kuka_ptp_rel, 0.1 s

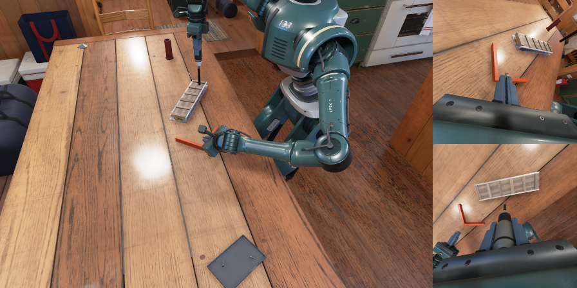R joints 115 50 -101 121 -73 89 98, 370 -179 286, 0 0 -100, -48 -88 0, 30. L joints 40 62 -70 109 -74 31 -31, 415 133 75, 23 -78 -58, -78 -50 36, 2. Torso joints 392. Base. Camera 584 914 822, -18 -70 -69, -97 26 0

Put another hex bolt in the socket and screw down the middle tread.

R: GRIP(0.0)
L: PTP_REL {A1 0.35, A2 -2.97, A3 -1.07, A4 -0.72, A5 0.63, A6 -0.83, A7 -3.25}
L: GRIP(3.1)
